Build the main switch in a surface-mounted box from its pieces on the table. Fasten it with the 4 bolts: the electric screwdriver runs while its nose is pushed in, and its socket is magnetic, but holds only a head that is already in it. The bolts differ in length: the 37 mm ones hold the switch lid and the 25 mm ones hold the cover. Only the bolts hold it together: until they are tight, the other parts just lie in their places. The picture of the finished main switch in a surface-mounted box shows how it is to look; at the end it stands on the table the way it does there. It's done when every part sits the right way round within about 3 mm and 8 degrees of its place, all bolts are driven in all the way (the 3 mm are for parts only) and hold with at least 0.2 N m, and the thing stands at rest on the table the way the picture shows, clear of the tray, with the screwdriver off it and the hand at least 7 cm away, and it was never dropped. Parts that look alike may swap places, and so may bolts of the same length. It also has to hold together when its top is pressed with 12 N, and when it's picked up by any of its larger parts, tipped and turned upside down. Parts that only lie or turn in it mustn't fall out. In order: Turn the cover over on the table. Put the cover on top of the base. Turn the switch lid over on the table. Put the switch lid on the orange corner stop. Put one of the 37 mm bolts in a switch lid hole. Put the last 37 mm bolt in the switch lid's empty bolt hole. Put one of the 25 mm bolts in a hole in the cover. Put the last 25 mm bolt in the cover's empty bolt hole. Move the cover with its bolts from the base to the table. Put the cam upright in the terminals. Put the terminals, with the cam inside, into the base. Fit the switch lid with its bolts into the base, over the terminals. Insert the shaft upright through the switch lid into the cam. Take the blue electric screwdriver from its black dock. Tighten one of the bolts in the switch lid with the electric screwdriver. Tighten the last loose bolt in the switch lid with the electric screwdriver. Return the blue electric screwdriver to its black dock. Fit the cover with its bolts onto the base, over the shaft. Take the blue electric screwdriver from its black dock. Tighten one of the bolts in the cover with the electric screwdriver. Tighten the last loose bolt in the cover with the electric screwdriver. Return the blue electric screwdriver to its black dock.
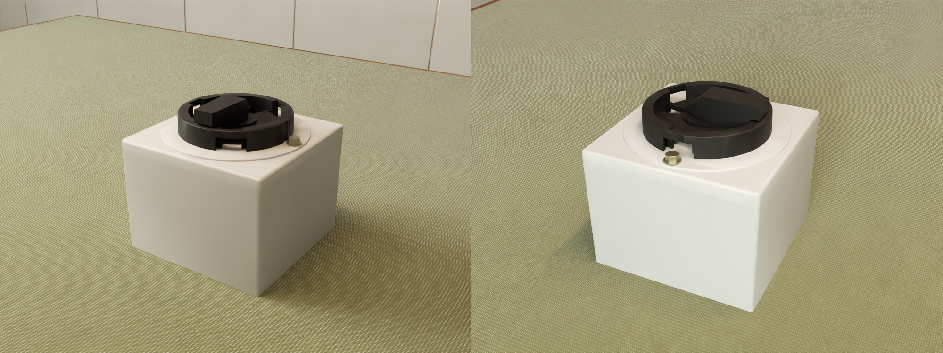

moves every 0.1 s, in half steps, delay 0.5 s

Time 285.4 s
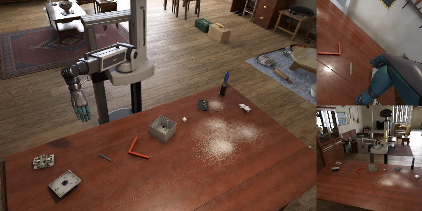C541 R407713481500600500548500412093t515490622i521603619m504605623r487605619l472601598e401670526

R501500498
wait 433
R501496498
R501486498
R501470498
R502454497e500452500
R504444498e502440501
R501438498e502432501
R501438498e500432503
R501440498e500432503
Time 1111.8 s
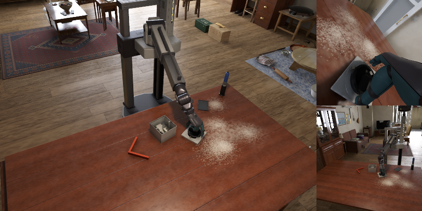C541 R570771508495600493580500440093t515490622i524604619m506605623r491531578l481532571e541715549

R498506499
R498508499
R500508500
R500510500
R500510500
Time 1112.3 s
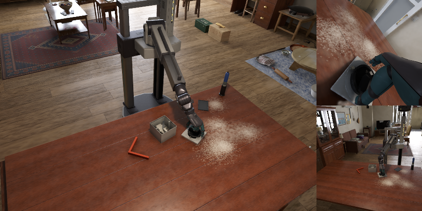C541 R570771508495600493580500440093t515490622i524604619m506605623r491531578l481532571e541715549

R500512500
R500510500
R500510497
R500506497
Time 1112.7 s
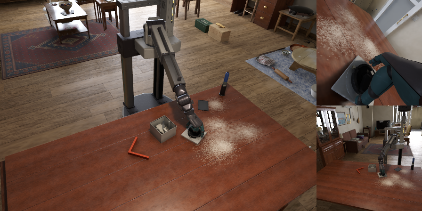C541 R570773508495600493580500440093t515490622i524604619m506605623r491531578l481532571e541716549

R498506499
hold
R500500500
hold
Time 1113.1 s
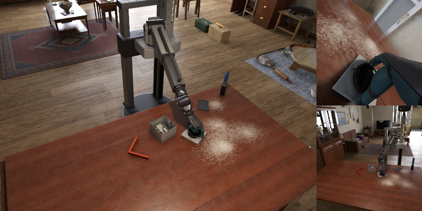C541 R570775508495600493580500440093t515490622i524604619m506605623r491531578l481532571e541718548

hold
hold
hold
Rt500500501
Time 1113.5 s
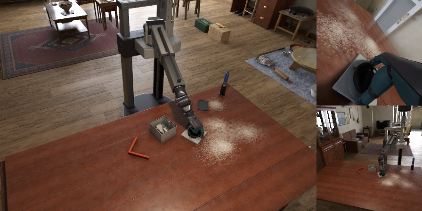C541 R570776508495600493580500440093t515490622i524604619m506605623r491531578l481532571e541719548

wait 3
R500498497
Rt500503499i500497501m500496500
Rt500505500i500496502m500495500
R500500500
Rt500503500m500497500
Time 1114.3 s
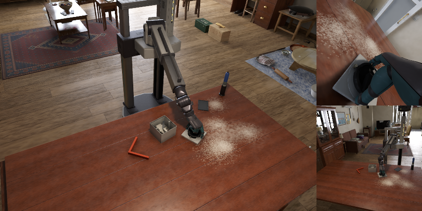C541 R570775508495600493580500440093t515490623i524604619m506605623r491531578l481532571e541719548

Rt500501500i500501500m500499500
Rt500508501i500498501m500496501r500499497l501500498
Rt501514501i500494501m500493500r500499496l502499496
Rt501517501i500493502m500492500r500499496
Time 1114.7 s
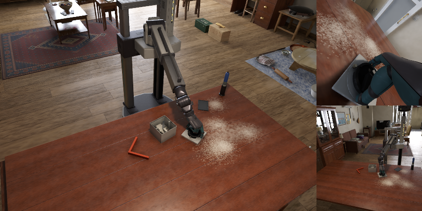C541 R570775508495600493580500440091t515494622i524600620m506601623r491531578l481532571e541718548

Rm500493500r500499496l502500496
Rt501513501r500499496l502500496
Rt500511500m500495500r500499496l502500496
Rt500508500i500498500m500497500r500499496l501500496
Rt500505500i500499500m500498500r500499496l501499496
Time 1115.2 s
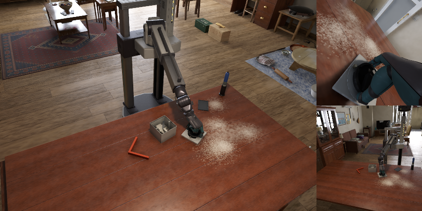C541 R570775508494600493580500440085t515498623i524597621m506597623r491531575l482531568e541718548

Rt501504501i499500500m500499500r500499496l500500498
Rt501503501m501500500r500500497l500500501
Rt501502500i500501500r500501500l500501504
Rr500501502l500501505
Rt500501500m499500500r500501503l500501505
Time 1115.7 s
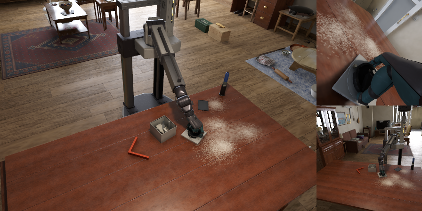C541 R570775508495600493580500440085t515497622i524598621m506597623r491529570l483531561e541718548

Rt500506501i500498501m499498500r500501503l500500505
Rt501517501i500492502m499492500r500501500l501500502
Rt501529500i499487503m500486500r500499496l501500498
Rt502533499i499486503m500484500l501500496
Rt502534497i499485502m500483499
Rt502534497r500499496l501500496
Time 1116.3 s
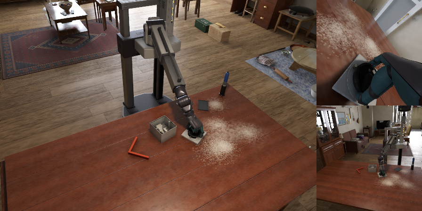C541 R570775508495600493580500440085t515497622i524598621m506597623r492531574l482531566e541718548

Rr500499496l501500496
Ri499486502r500499496
Rr500500496l500500498
hold
Rr500500497
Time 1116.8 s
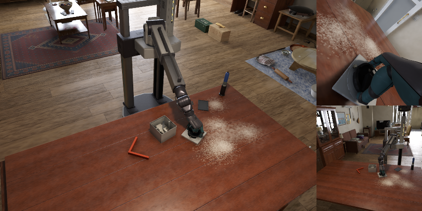C541 R570775508495600493580500440083t515498622i524596621m506596623r492529569l483531561e541718548

Rr500500497
Rl501500500
hold
R501500498
R501496498
R501490498
R498480499t501533497m500482499
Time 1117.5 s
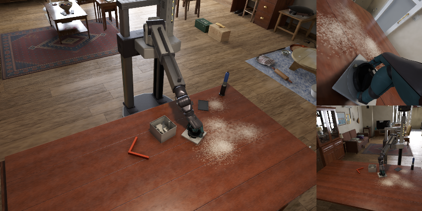C541 R570775508494600493580500440082t515499622i524596621m506596623r492528564l483531557e541718548

R498472499
R498466499
R500464500t501533495i498481502m500478498
R500466500
R500472500i498482502
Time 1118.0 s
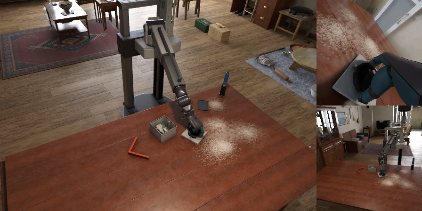C541 R570774508495600493580500440082t515499622i524597621m506596623r492528564l483531557e541716548

R500482500t501535495i499484502m501480498
hold
hold
hold
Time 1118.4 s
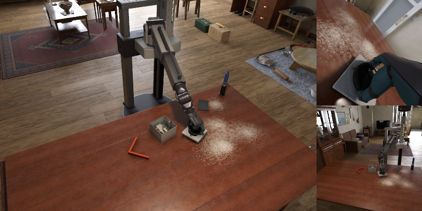C541 R570767508495600493580500440077t515502623i524594622m506594623r492528563l483531557e541711549

hold
hold
hold
hold
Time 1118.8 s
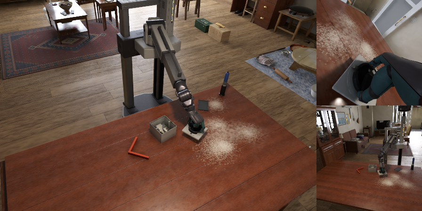C541 R570764508495600493580500440076t515501623i525593622m507593623r492528563l483531557e541709549

hold
Rt502536495
Ri498485502
hold
hold
hold
Rt503536495
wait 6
Ri497486501
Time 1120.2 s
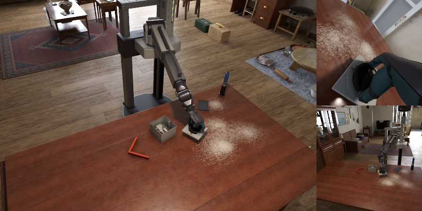C541 R570764508495600493580500440077t515501623i525593622m507593623r492528563l483531557e541709549

hold
hold
hold
hold
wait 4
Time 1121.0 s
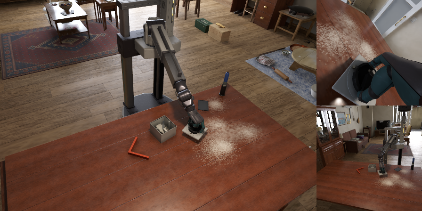C541 R570764508495600493580500440077t515501623i524593622m506593623r492528563l483531557e541709549

hold
Rt501536494
R500496497t501536495
R497490490
R494482481500502500500
R491472471500504500500
R489466467500504500500i499487501
R485462467500504500500
R478462469500506500500
R471464472500506500500
R466464475500506500500
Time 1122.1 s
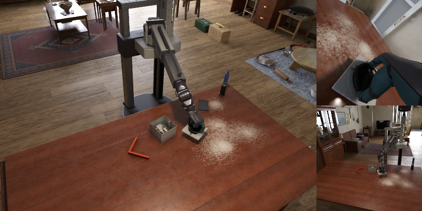C541 R569761505495600493579500439077t515501623i524593622m506593623r492528563l483531557e541706546

R461466479500508500500
R454466482500508500500
R449464485500508500500
R445466490500508500500
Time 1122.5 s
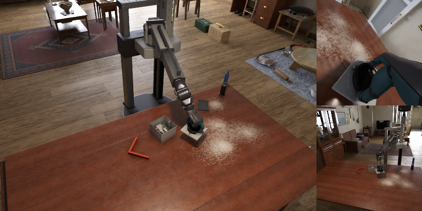C541 R564753498494600493577500436077t515501623i524593622m506593623r492528563l483531557e537699540

R440472498500510500500
R439476505500510500500
R439480513500508500500
R438484517500508500500
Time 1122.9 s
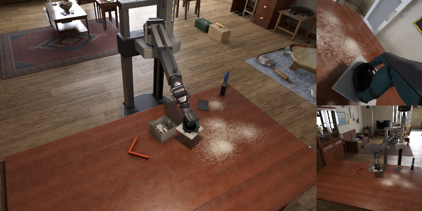C541 R555746494494600494573500432077t515501623i524593622m506593623r492528563l483531557e530693538

R439488520500508500500
R441492524502508501500
R442496529502506501500
R445500532500506500500i498488502
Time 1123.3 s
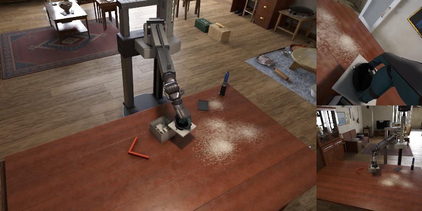C541 R542741495494600494569500427077t515501623i524593622m506593623r492528563l483531557e520689540

R447504536500506500500
R451510536
R461516531502504501500
R472520522
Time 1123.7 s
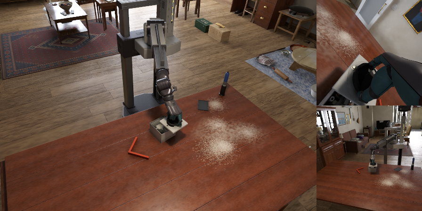C541 R530739500494600495565500424077t515501623i524593622m506593623r492528563l483531557e510687546

R487522508
R496520499
hold
R500502500
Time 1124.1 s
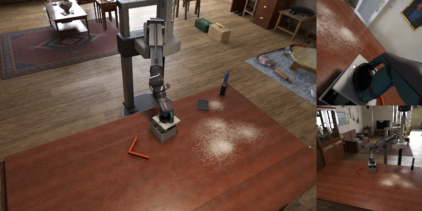C541 R519741507494600495562500422077t515501623i524593622m506593623r492528563l483531557e502689554

hold
hold
hold
hold
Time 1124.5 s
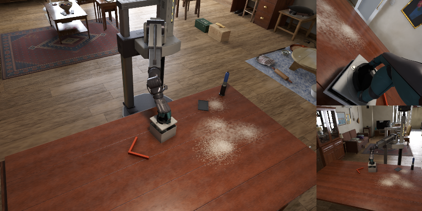C541 R517745508494600495562500421077t515501623i524593622m506593623r492528563l483531557e501692555

hold
hold
hold
Rm500480499
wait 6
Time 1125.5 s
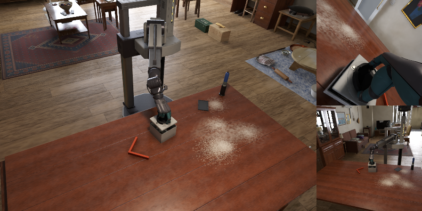C541 R517745508494600495562500421077t515501623i524593622m506593624r492528563l483531557e501692555

Rt502534495i498489501m500481498
R503500500t501531496i498490501m500482498
R502502501t501529497m501484499
R502506501t501528497i499491501
R502508501t501526498m501485499
R502510501i499492501
R500508500t501525498m500486499
R498508499
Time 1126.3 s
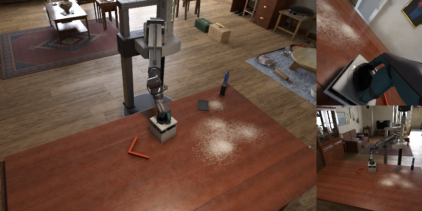C541 R518746509494600495562500421077t515501623i523593622m506593624r492528563l483531557e501693555

R500506500t500524498
hold
R501500498t500523499
hold
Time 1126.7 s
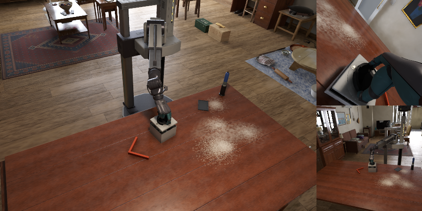C541 R518748509494600495562500421077t515502622i524594622m506594624r492528563l483531557e501694556

hold
hold
hold
R500502500t500520499i499493501m500488499
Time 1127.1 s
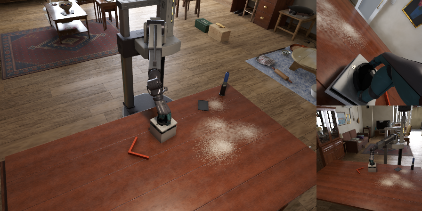C541 R518749509494600495562500421077t515502622i524594622m506594624r492529563l483531557e501695555

R500508500t500518499i499494501m500490499
R500512500t500516499m500491499
R500514500t500514500i500495501
R499514502t500512500m501492500
R499514502t500510500i500494501m500493500r500501500
R500512500t500510500r499501501l501500502
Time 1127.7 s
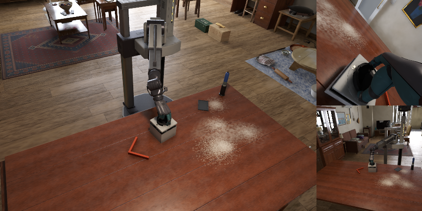C541 R518749509494600495562500421077t515501622i524594622m506594623r492529563l483531557e501696555

R500522500l501500503
R500528497t501503501i500499500m500497500r499500502l500500502
R500530497t500495502i500506499m501502501r500500503l500500502
R500528497t500488501i500511498m501509501r500500508l500501510
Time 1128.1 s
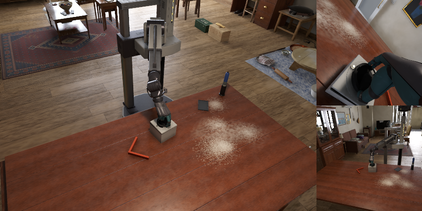C541 R517751509494600494561499421071t515505622i524591622m506592623r493529563l483531557e500698556

R500524497t500485500i500512497m501511500r499502512l500501510
Rr499502509l500501509
Rr499502505l500501505
R498512499
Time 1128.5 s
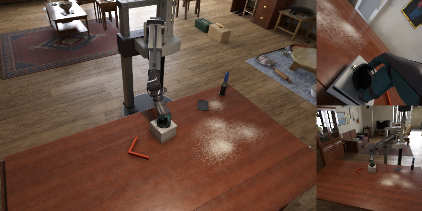C541 R518751509495600493561498421073t515505622i524591622m506594623r492529566l482531559e500698556

hold
hold
hold
R501496498
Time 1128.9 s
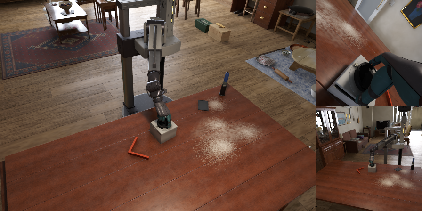C541 R518754509494600494562499421093t515490622i524604619m507605623r491531578l482532570e500700556

R501488498
R500476500
R500462500
R500456500
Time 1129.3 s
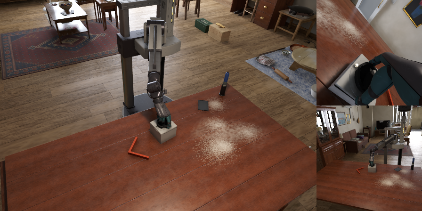C541 R517754509494600495562500421093t515490622i524604619m507605623r491531578l481532571e500700556

R501464498
R501476498
hold
hold
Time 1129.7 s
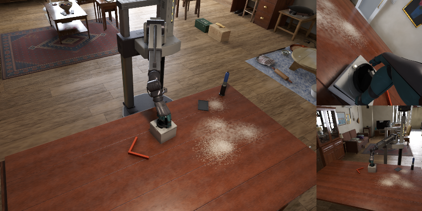C541 R517748509494600495562500421093t515490622i524603619m507605623r491531578l482532571e500696556

hold
hold
hold
hold
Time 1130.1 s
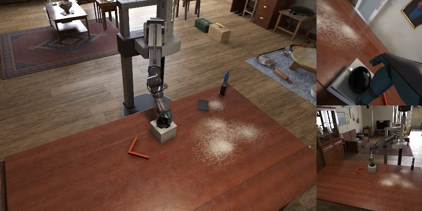C541 R517743509494600495562500421093t515490622i524603619m507605623r491531578l482532571e501691556

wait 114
Rt500499500i500502499
Rt500492498i500510495m499506497r499503506l500501502
Rt499483493i499519489m499513492r497522528l498509516
Rt500478487i498523483m498519487r495564536l491541532
Rt501481485i498515486m498519485r497588519l485575518
Rt499489489i498509489m498512490r499579495l488580492
Rt500495494i499504495m499509492l495554478
Rt500498498r501517490l500523480
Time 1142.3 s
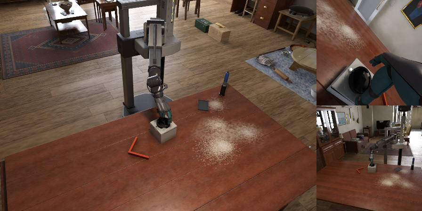C541 R517743509494600495562500421093t515486621i524609617m506608621r491533581l482532572e501691556

Rt501499499r500506496l501507491
Rl501504495
R500502500500500497500t500502501i500498502m500497502r500499502l501500500
R500508503495500494500t500503502i500498501m500498501r500498502
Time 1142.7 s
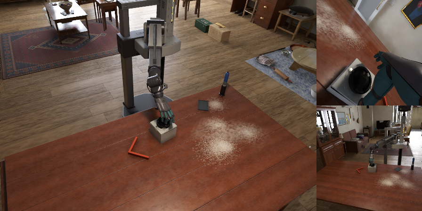C541 R517743509494600495562500421093t514464606i521629600m504629605r487627603l467616586e501691556

R500514503491502489500t500508506i500496503m500497502r500494505l501496505
R499520504491502486500t500516510i500492505m500495503l501497504
R499522504487502483500t500515510i500492506m500494504r500495505l501496505
R498524506486502482500t501522511i500488507m500491505r500495504l501497504
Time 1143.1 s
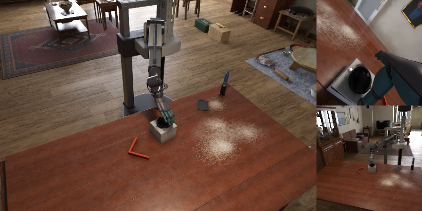C541 R517743509494600495562500421093t515463605i521630599m504632603r487632600l468623577e500691556

R498524506487502483500t501515507i500491506m500493505r500494505l502496505
R499528504491502486500t501518507i500490506m500493505
R502526501494502491500t501515504i500492504m500494503l501498502
R502524501t500513503i500493503m500495503
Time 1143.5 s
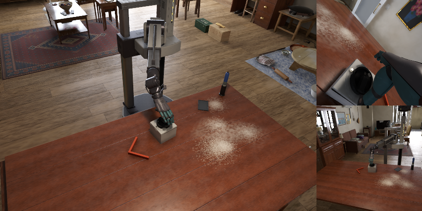C541 R518747510502599489560490421093t515473612i521624603m504628606r487627604l469620582e497697560

R500528500t501507502i500496502m500496502
R502536497t500500501m500498503
R504540495t501471490i500511497m500505500
R501504496500500500500t499472490i500510497m500505500r500499501l500499501
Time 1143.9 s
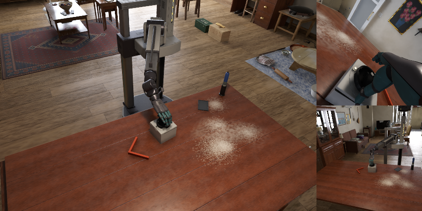C541 R518752511513597481557477421093t516494622i521612611m504619612r487621610l471616587e493705564

Rt499478491
Rt500494496
hold
hold
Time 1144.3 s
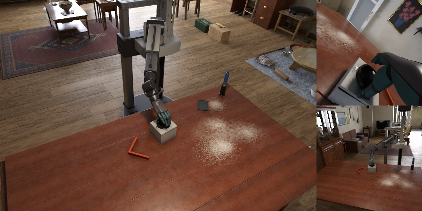C541 R517752511512598482557479421093t515500625i521607614m504614615r487620610l471615587e494705564

hold
hold
hold
hold
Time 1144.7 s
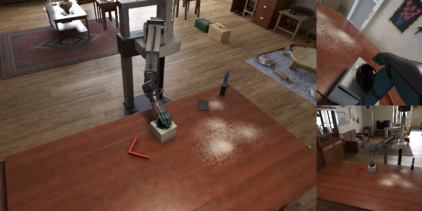C541 R517752511512598482557479421093t515476615i521617611m504619614r487619611l471614588e494704564

hold
hold
hold
hold
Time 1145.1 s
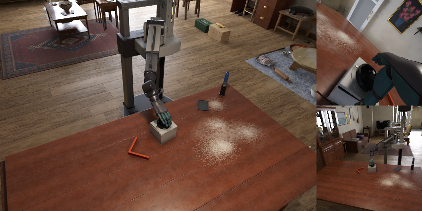C541 R517752511512598482557478421093t515477615i521617611m504619614r487619611l471614588e494704564

hold
hold
hold
hold
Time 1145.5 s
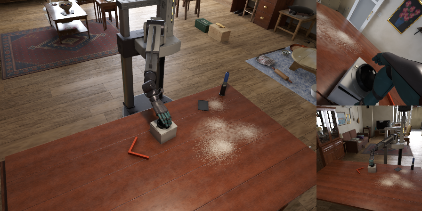C541 R517752511512598482557478421093t515477615i521617611m504619614r487619611l471614588e494704564

hold
hold
hold
hold
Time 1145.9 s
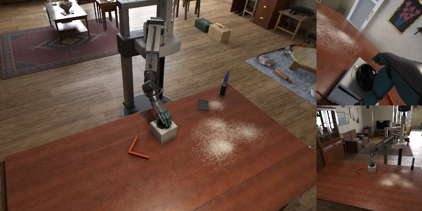C541 R517752511512598482557478421093t515477615i521617611m504619614r487619611l471614588e494704564

hold
hold
hold
hold
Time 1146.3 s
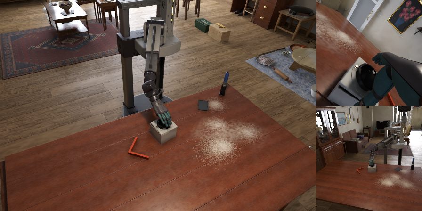C541 R517752511512598482557478421093t515477615i521617611m504619614r487619611l471614588e494704564

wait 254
R503502500
Rt500497499i500502498m500502498r500502498l500501499
R504504498t500496498i500504497m500503497r500503497l500502498
R506504499501500498500
R506504499t500498499
R506506499l500501499
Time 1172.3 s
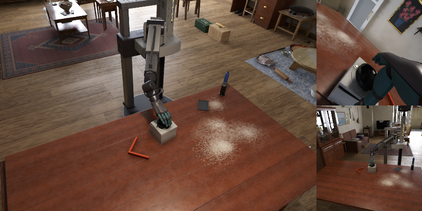C541 R517752511512598482557478421093t515477615i521617611m504619614r487619611l471614588e494705564

R506506499500498500500
R504506498
R501504498
R501504498
